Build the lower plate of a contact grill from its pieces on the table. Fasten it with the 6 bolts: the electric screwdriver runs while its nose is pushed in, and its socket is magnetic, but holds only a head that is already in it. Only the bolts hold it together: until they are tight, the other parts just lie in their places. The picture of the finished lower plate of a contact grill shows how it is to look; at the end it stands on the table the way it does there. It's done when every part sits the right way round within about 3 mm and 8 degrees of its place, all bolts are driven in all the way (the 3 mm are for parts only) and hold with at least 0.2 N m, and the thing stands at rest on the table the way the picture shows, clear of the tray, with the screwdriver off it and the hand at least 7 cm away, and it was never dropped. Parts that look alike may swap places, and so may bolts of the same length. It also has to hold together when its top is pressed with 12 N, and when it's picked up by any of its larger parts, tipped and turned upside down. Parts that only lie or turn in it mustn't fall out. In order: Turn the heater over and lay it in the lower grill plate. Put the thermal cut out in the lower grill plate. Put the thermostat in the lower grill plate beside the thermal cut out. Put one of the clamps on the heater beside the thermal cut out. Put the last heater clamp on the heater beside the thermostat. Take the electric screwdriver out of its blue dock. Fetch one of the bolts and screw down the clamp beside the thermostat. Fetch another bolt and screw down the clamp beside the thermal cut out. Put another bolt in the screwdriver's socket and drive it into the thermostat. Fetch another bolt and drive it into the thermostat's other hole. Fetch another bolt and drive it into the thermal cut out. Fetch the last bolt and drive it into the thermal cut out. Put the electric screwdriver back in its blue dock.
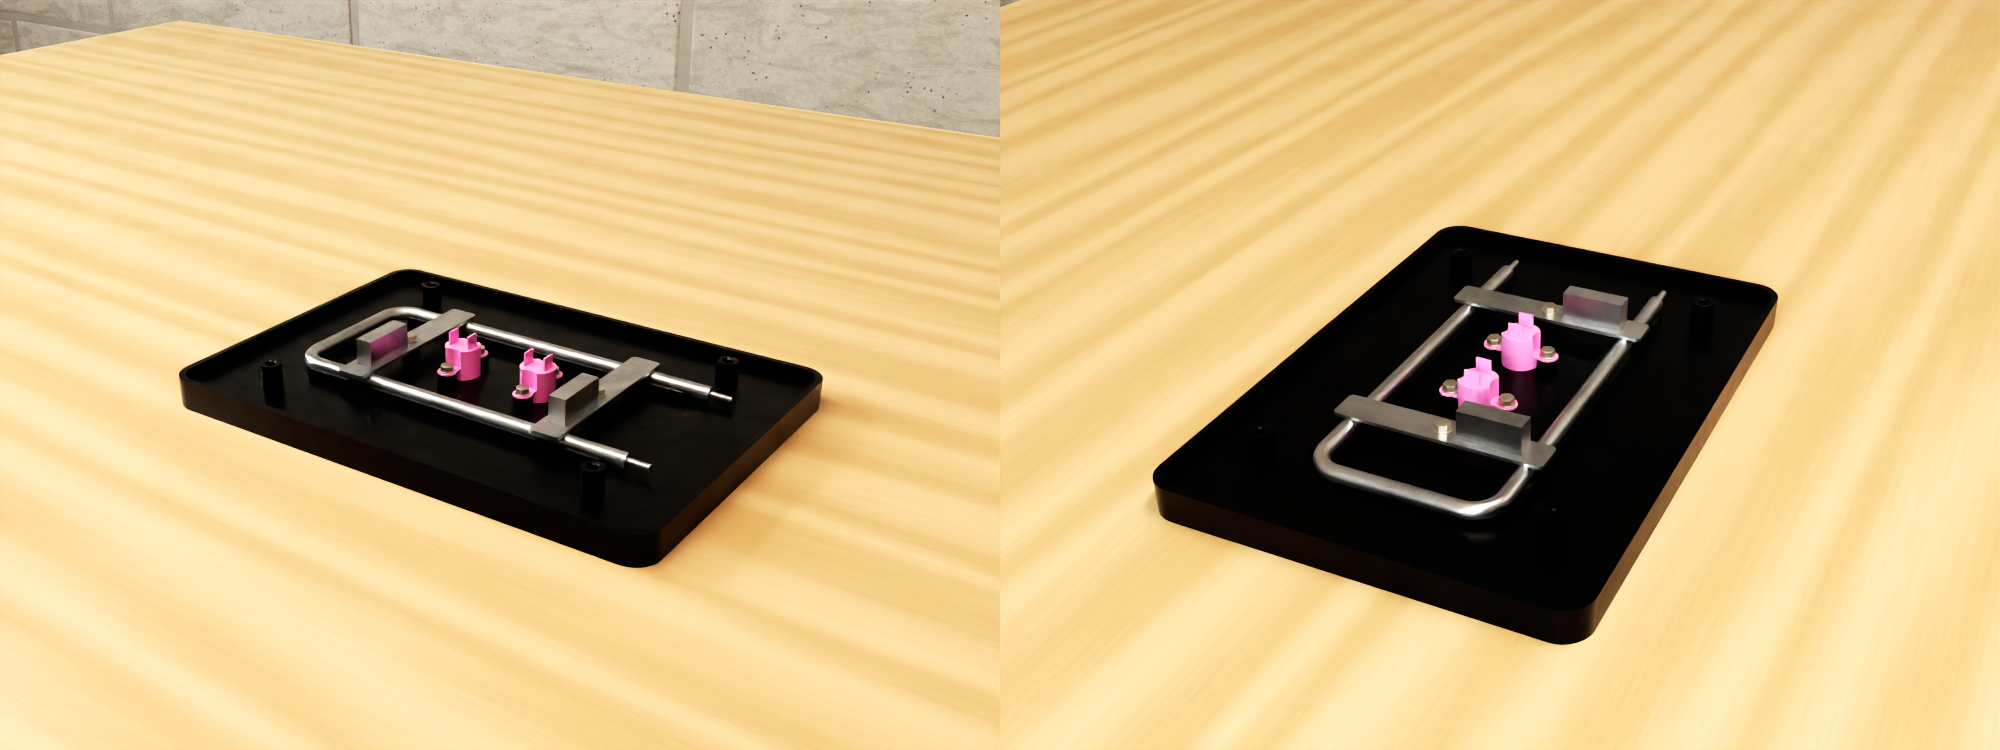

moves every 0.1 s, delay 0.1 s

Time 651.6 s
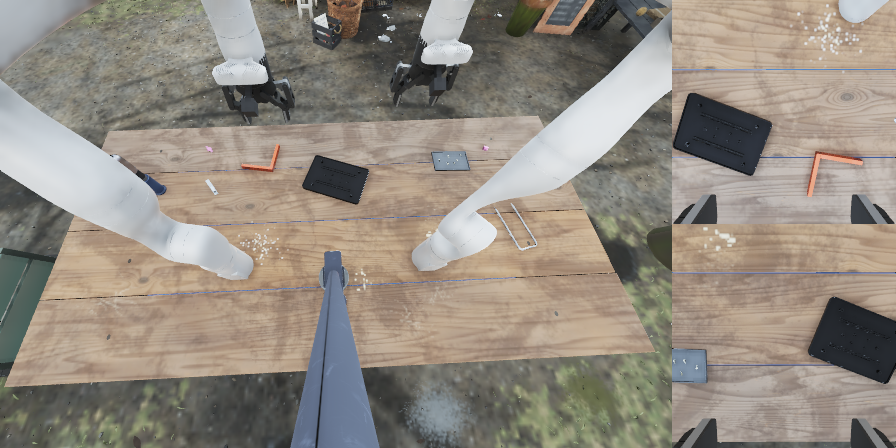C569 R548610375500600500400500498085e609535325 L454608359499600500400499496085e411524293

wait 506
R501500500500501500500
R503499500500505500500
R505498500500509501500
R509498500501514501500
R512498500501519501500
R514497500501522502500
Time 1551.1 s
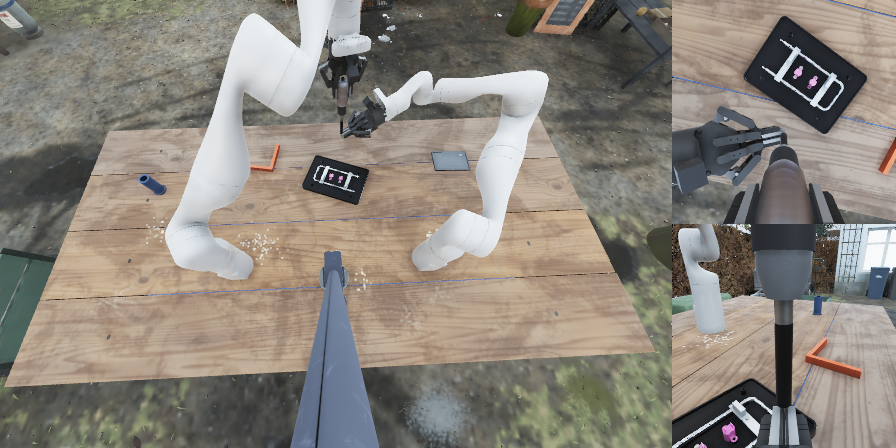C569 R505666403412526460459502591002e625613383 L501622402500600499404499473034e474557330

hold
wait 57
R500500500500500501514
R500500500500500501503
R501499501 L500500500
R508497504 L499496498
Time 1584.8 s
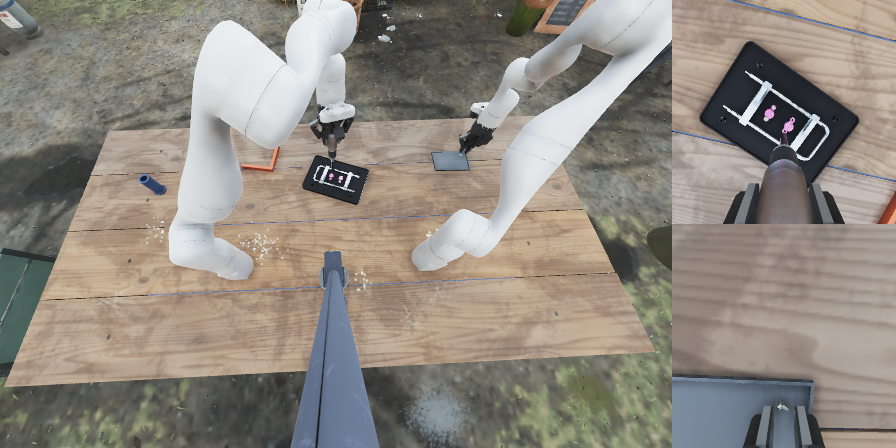C569 R633691403499600500600501504015e614553353 L493647379500600499404499473034e474547305

hold
hold
hold
hold
hold
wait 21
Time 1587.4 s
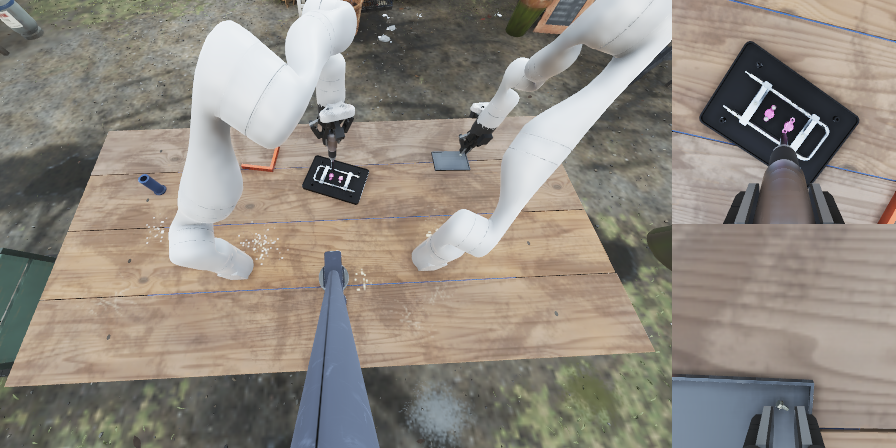C569 R633691403499600500600501504015e614553353 L493647379500600499404499473034e474547305

hold
hold
hold
hold
hold
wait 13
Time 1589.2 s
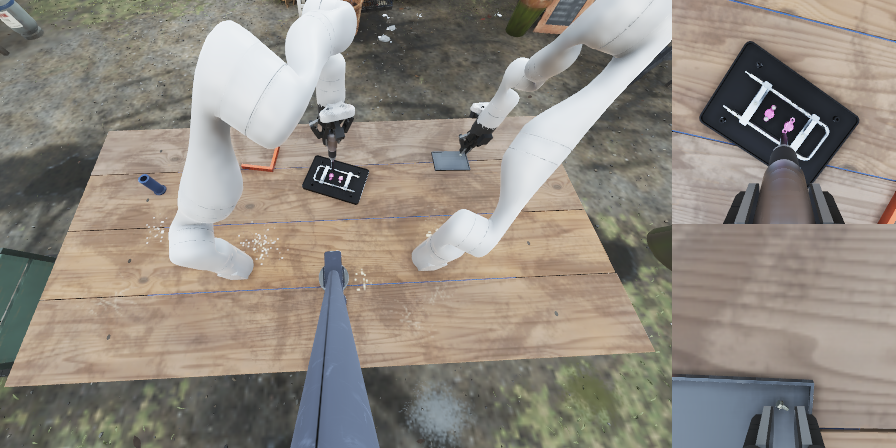C569 R633691403499600500600501504015e614553353 L493647379500600499404499473034e474547305

hold
hold
hold
hold
hold
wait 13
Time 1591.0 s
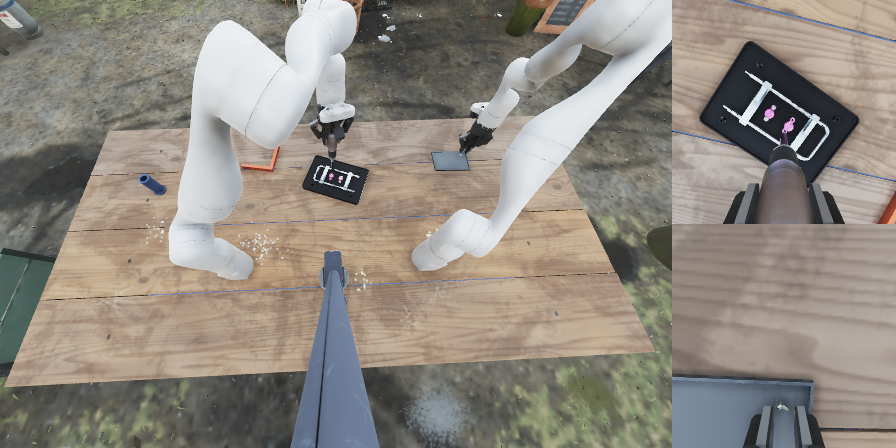C569 R633691403499600500600501504015e614553353 L493647379500600499404499473034e474547305

hold
hold
hold
hold
hold
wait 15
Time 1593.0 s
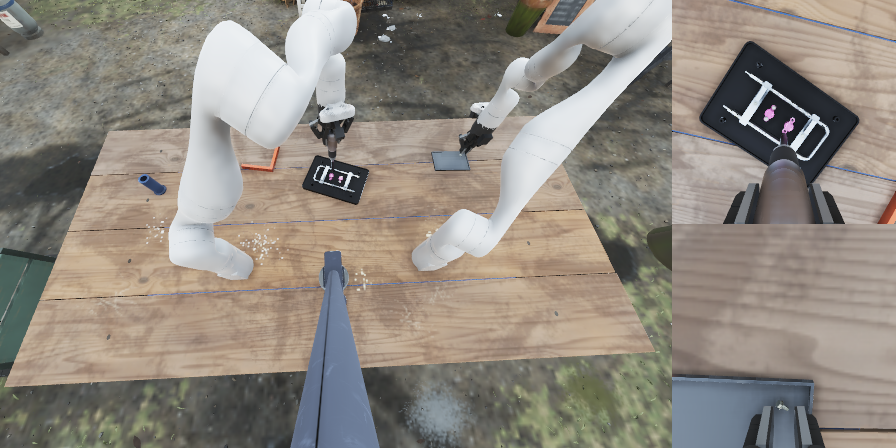C569 R633691403499600500600501504015e614553353 L493647379500600499404499473034e474547305

hold
hold
hold
hold
hold
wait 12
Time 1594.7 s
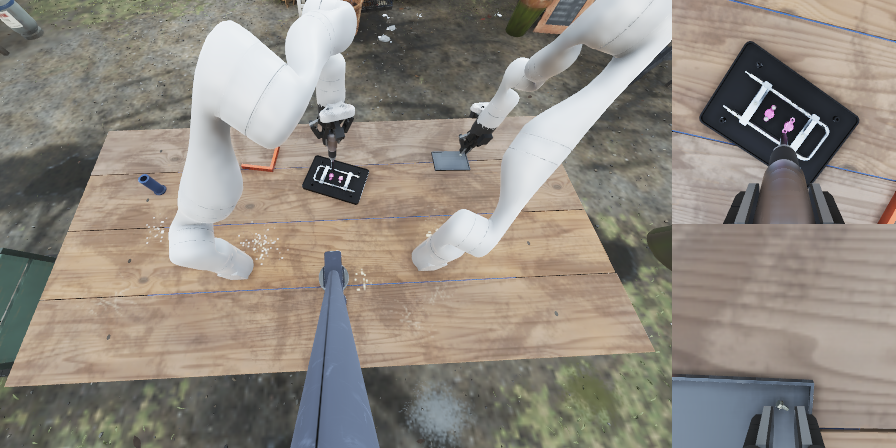C569 R633691403499600500600501504015e614553353 L493647379500600499404499473034e474547305

hold
hold
hold
hold
hold
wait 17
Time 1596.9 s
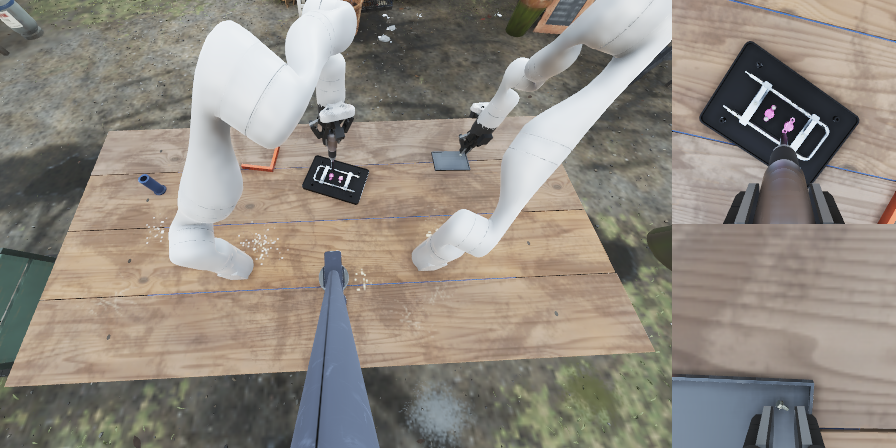C569 R633691403499600500600501504015e614553353 L493647379500600499404499473034e474547305

hold
hold
hold
hold
hold
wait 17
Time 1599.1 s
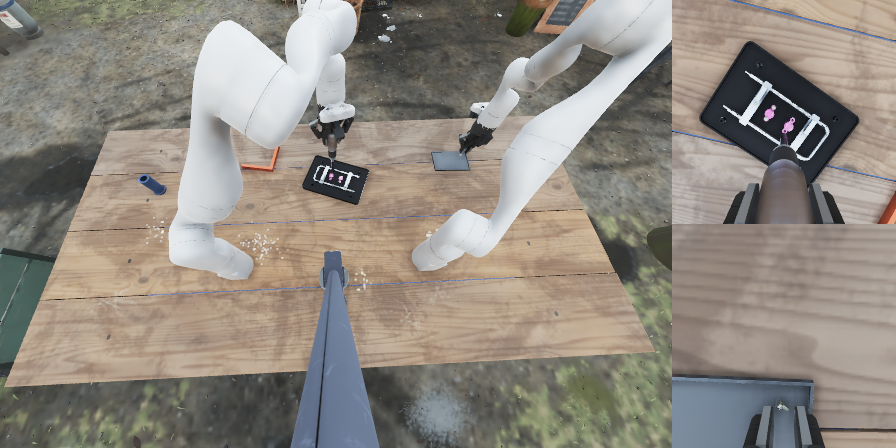C569 R633691403499600500600501504015e614553353 L493647379500600499404499473034e474547305

hold
hold
hold
hold
hold
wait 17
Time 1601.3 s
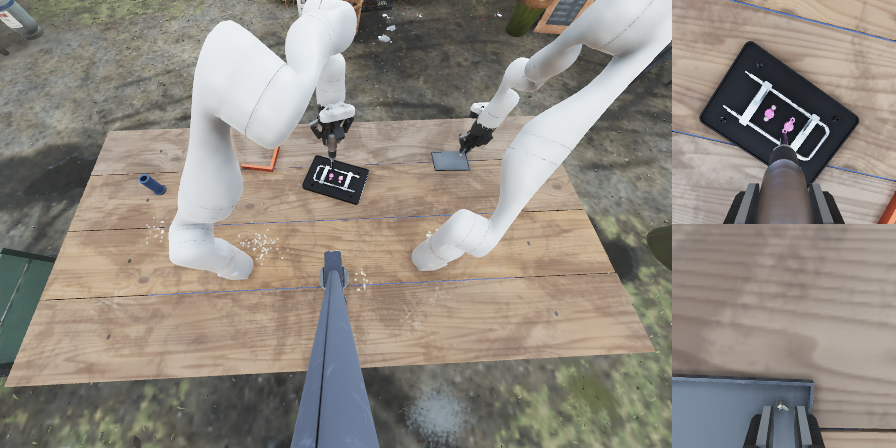C569 R633691403499600500600501504015e614553353 L493647379500600499404499473034e474547305

hold
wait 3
R500502499 L500502500
R499504497500501500500 L499505500
R499506496 L498507500
R499506496 L498506500
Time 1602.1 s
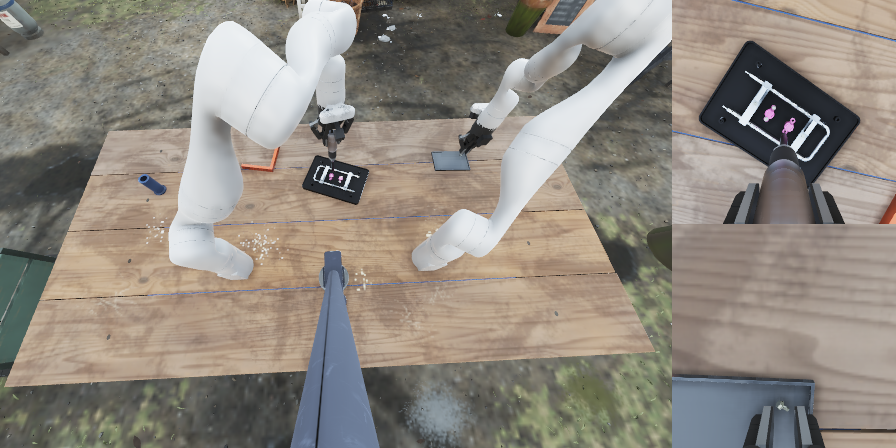C569 R633692403499600500600501503015e614553354 L493649379500600499404499473034e474547305

R500506496 L499506500
R500506497 L500506501
R500506499 L500505501
R499505500 L500504500
R499504500 L501503499
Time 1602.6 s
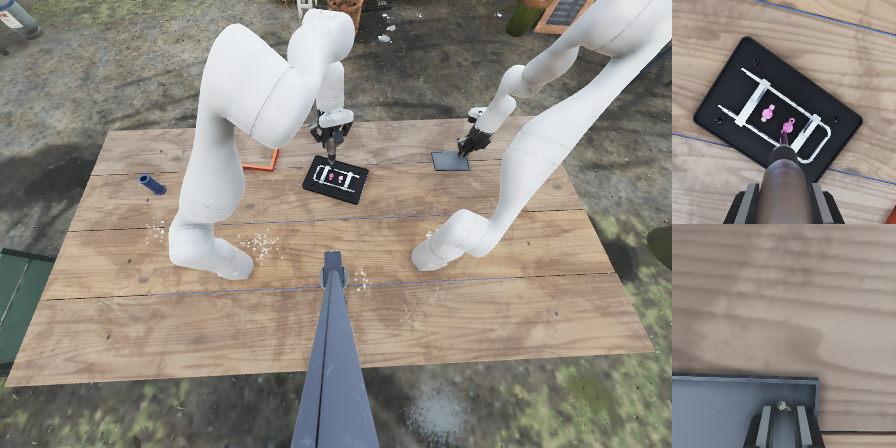C569 R633695401499600500600501503015e615554354 L492652379499600499404499472034e475548306

R500503501500501500485 L501502499
hold
L500500500
hold
R500498500
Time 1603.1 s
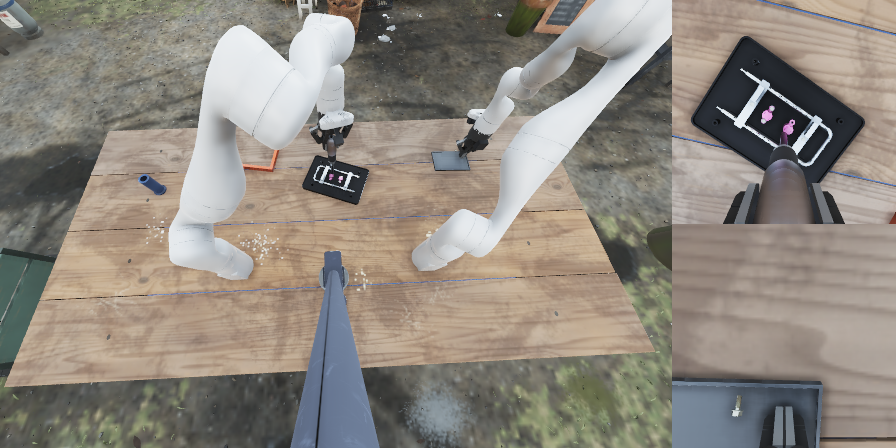C569 R632696401499600500600501502000e615555355 L492653379500600499404499473034e475548306

R499497498
R497499496
R494500492
R501500501
hold
